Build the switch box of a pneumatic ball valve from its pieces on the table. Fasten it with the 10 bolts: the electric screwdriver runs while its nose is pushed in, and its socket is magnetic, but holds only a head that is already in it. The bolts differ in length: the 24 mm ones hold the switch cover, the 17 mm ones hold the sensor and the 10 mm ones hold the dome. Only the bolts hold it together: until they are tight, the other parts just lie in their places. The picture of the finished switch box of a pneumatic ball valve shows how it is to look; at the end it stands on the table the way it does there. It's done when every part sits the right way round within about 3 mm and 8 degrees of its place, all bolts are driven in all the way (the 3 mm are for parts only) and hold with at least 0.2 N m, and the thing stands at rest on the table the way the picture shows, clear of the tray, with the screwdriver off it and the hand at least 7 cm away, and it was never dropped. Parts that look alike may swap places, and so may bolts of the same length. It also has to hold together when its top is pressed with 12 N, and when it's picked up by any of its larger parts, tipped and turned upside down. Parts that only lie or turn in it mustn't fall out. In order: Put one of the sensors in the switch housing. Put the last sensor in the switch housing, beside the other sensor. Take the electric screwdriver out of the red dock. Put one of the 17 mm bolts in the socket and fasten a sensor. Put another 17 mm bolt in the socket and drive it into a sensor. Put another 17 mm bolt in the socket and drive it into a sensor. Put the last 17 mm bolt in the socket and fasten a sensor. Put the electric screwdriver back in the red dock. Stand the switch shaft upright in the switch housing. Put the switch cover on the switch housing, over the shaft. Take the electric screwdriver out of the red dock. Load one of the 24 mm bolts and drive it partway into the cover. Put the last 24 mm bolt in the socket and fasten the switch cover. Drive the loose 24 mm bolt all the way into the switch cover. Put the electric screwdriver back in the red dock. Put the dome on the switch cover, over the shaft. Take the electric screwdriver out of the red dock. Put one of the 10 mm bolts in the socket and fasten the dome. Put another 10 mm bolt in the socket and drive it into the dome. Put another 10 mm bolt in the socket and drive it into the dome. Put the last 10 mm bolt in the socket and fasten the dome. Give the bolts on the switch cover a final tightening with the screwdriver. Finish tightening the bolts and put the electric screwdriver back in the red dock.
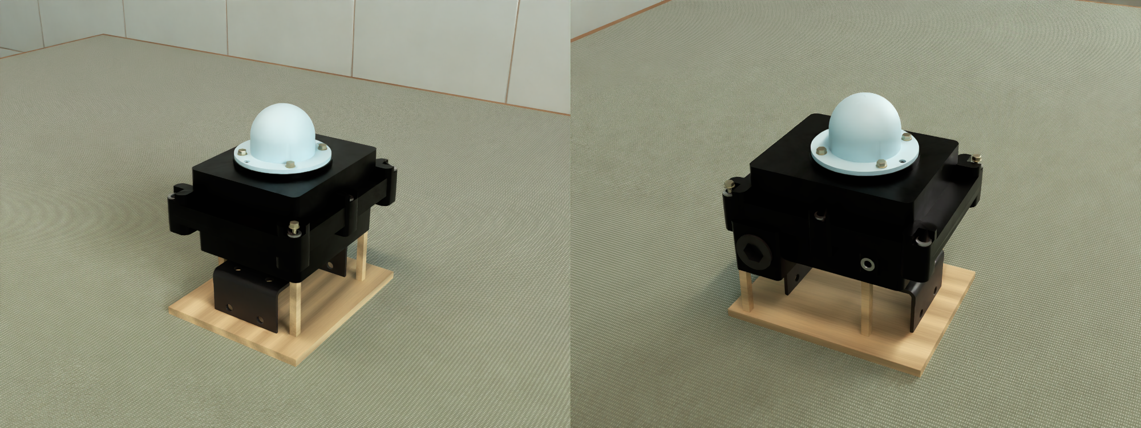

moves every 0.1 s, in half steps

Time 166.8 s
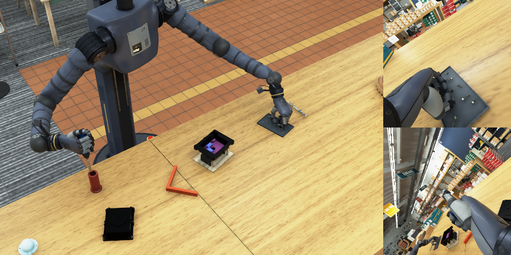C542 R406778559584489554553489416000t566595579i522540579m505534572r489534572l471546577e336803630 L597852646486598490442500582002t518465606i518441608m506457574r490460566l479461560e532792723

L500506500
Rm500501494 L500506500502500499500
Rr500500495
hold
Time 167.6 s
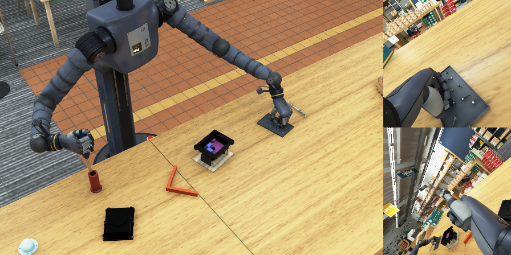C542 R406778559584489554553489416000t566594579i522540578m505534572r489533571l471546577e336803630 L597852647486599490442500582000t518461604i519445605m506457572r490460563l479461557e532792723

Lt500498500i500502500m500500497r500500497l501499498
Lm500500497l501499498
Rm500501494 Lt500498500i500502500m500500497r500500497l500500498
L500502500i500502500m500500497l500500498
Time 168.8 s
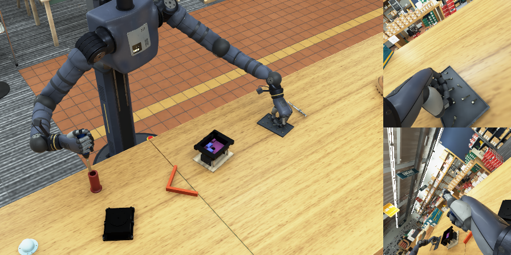C542 R406778559584489554553489416000t566594579i522540578m505534572r489533571l471546577e336803630 L597852646486599490442500582000t518459605i519447607m506455563r490458556l478458551e532792723

hold
hold
Li500503499r500499500
L500500500
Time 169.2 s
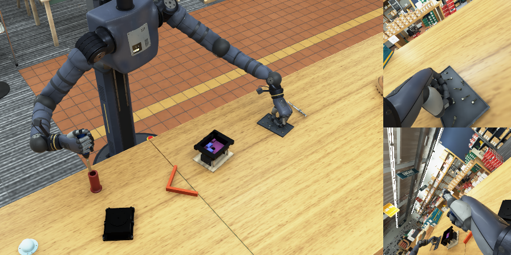C542 R406778559584489554553489416000t566594579i522540578m505534572r489533571l471546577e336803630 L597852646486599491442500582000t518459605i519448606m506455563r490457556l478458551e532792723

hold
Lt500496498
hold
hold
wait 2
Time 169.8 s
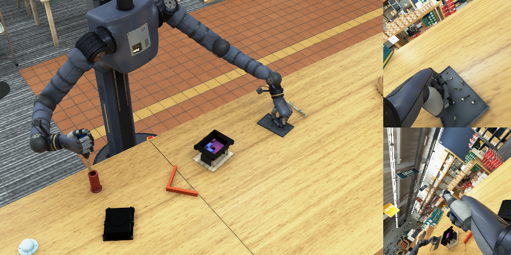C542 R406778559584489554553489416000t566594579i522540578m505534572r489533571l471546577e336803630 L597852646486599491442500582000t518459605i519448606m506455563r490457556l478458551e532792723

L501496502
L501488502
L500482500
L497480499
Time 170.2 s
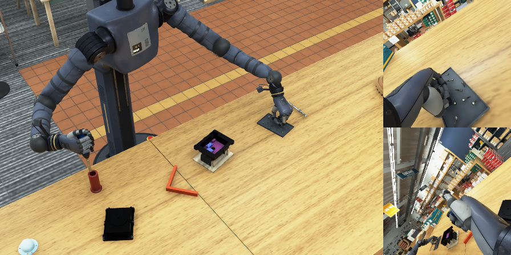C542 R406778559584489554553489416000t566594579i522540578m505534572r489533571l471546577e336803630 L596849646486599490442500582000t518458605i519448606m506455563r490457556l478458551e532792724

L498482501
L503482501
L502486499
hold
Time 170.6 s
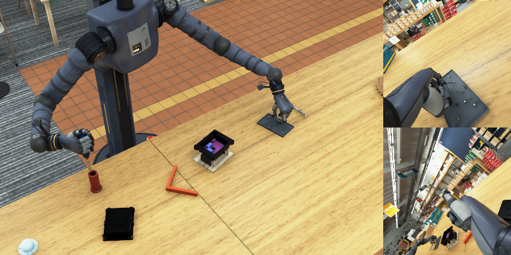C542 R406778559584489554553489416000t566594579i522540578m505534572r489533571l471546577e336803630 L597846646486599490442500581000t518458605i519448606m506455563r490457556l478458551e533791725

hold
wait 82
L501496502t500496498
L499484507500498500500t500500499i500499500m500500502r500502502l501501502
L493476519501494502500t500505501i499495501m500501504r500501503l501502505
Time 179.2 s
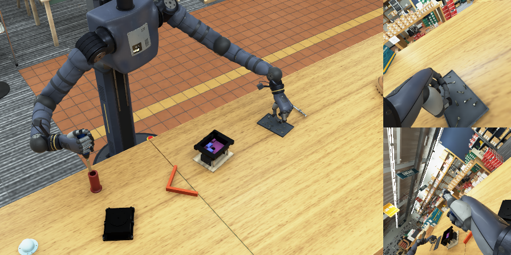C542 R406778559584489554553489416000t566594579i522540578m505534572r489533571l471546577e336803630 L596845647486599491442500581000t518458605i519448606m506455563r490457556l478458551e533791726

L483484543504488503500t500508501i499492501m500501510r500502506l501503506
L475498560504484505500i499493501l500501506
L474514563504482505500
L477524550502486504500m500500502r500500502l500500503
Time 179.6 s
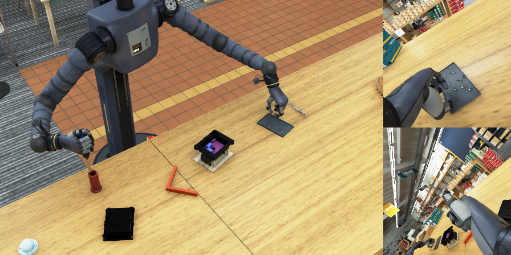C542 R406778559584489554553489416000t566594579i522540578m505534572r489533571l471546577e336803630 L592844658485599492433496574003t518466606i518440608m507457573r490459562l479461558e531795740

L484530527501492502500m500500502r500500502
L493528508r500500502
L498516501r500500502
hold
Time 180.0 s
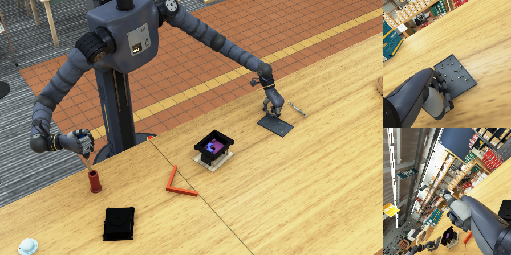C542 R406778559584489554553489416000t566594579i522540578m505534572r489533571l471546577e336803630 L590849661485598491430495572004t518466606i518439608m507457574r490459565l479461560e529797744

hold
hold
hold
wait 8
L499504503501500502500
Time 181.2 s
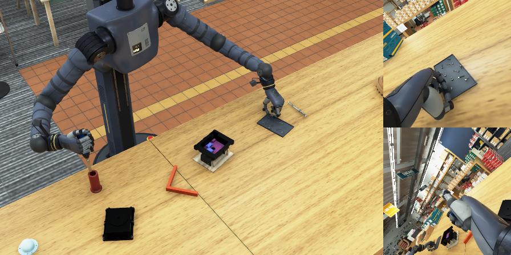C542 R406778559584489554553489416000t566594579i522540578m505534572r489533571l471546577e336803630 L590849661485598491430495572004t518466606i518439608m507457574r490459565l479461560e529797744

L497510504
L499512503
L498512501
L500508500
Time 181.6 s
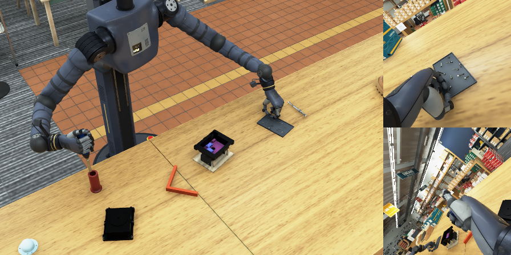C542 R406778559584489554553489416000t566594579i522540578m505534572r489533571l471546577e336803630 L589851662484598492430495572003t518466606i518439608m507457574r490459565l479461560e529798744

hold
L500506500
Lt499499501i500501500
L498506501t500499500
Lt500497499i500503498m500500498r500500499l500500498
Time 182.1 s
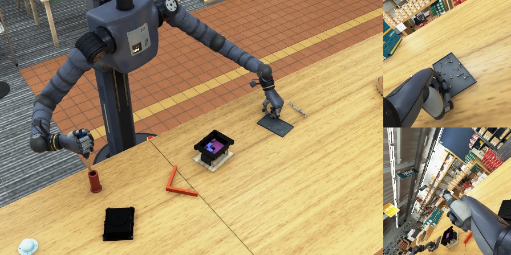C542 R406778559584489554553489416000t566594579i522540578m505534572r489533571l471546577e336803630 L589851662484598492430495572002t517466605i518440608m507457574r490459565l479461560e529798744

Lt501495498i501505497m500500497r500500497l500500497
Lt501495498i501505497m500500497l501500497
Li500504499m500500497r500500497l501499497
Lt500498500i500502500m500500497r500500497
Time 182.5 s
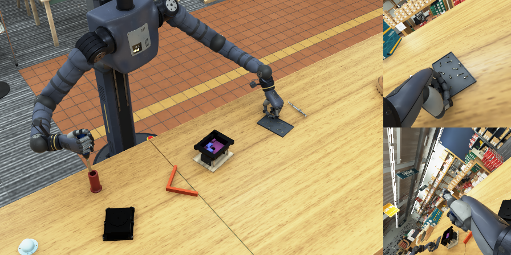C542 R406778559584489554553489416000t566594579i522540578m505534572r489533571l471546577e336803630 L589852662484598492431494572000t518461603i519445605m507457570r490459562l479460556e529798744

Lt500498500i500502500m500500497l500500498
Lt500498500i500502500m500500497r500500497l500500498
L502498499499498498500t500498500i500502500m500500497l500500498
L506498493496498497500m500500497r500499497l500499498
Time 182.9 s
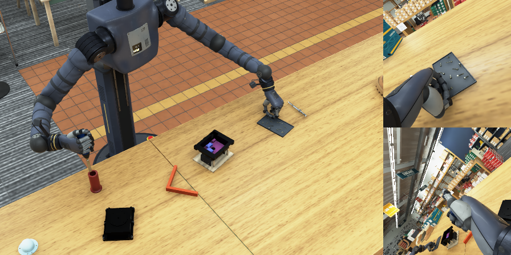C542 R406778559584489554553489416000t566594579i522540578m505534572r489533571l471546577e336803630 L589852661485598491430495571000t518459604i519447606m507457566r490459559l479460553e529798744

L509500491496500495500t499504503i499496503m500500499r499500500l501500500
L508500489496500495500i499496502m500500505r500501505l500501504
L498500501500500500500
hold
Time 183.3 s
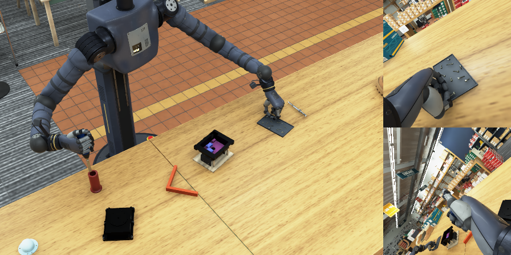C542 R406778559584489554553489416000t566594579i522540578m505534572r489533571l471546577e336803630 L590852660486598490430497571000t517462606i518443608m507457570r490460563l479461557e528798743

L498502505501500502500t500502501m499500502r500500502l500500502
Lm499500502r500500502l500500502
Lm500500502
Lm500500502r500500502l500500502
L502500499m500500502
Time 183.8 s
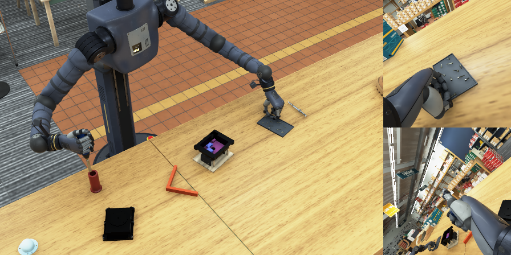C542 R406778559584489554553489416000t566594579i522540578m505534572r489533571l471546577e336803630 L590852660485598490430497571000t518463606i518443608m506457573r490460565l479461559e528798743

L508500494496498497500t500501501
L514500487494498492500
L514500487494498492500m500499501
L509500491496498495500t500503501i500498500
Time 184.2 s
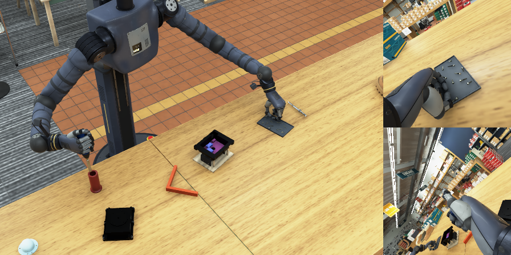C542 R406778559584489554553489416000t566594579i522540578m505534572r489533571l471546577e336803630 L592852658489599487429502571000t518464607i518443608m506457574r490460566l479461560e528799742

L506500495496500497500
L504500498
L502496499
L500490500
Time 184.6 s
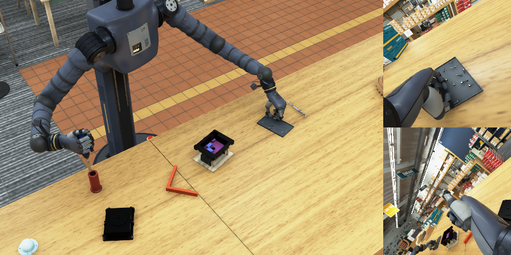C542 R406778559584489554553489416000t566594579i522540578m505534572r489533571l471546577e336803630 L593851657490598486429503570003t518466607i518441608m506456575r490460566l479461560e528799741

L500484500t500500499
L501484502t500499499
hold
hold
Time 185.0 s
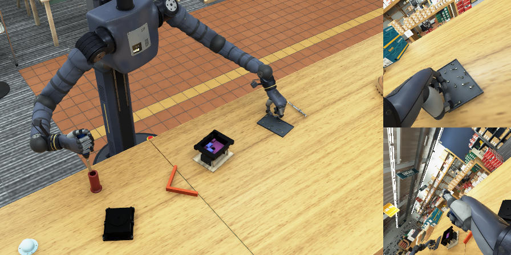C542 R406778559584489554553489416000t566594579i522540578m505534572r489533571l471546577e336803630 L593848657491598485429504570002t518466606i518441608m506456575r490460566l479461560e529798742

hold
hold
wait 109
L500490500500502500500
L498480496500506500500
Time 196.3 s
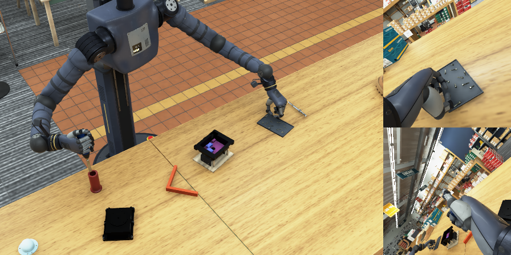C542 R406778559584489554553489416000t566594579i522540578m505534572r489533571l471546577e336803630 L593847657490598486430504571002t518465606i518441608m506456575r490460566l479461560e529798742

L498476486497514499500
L495482471496524497500
L493488461496532497500
L489494459497534499500
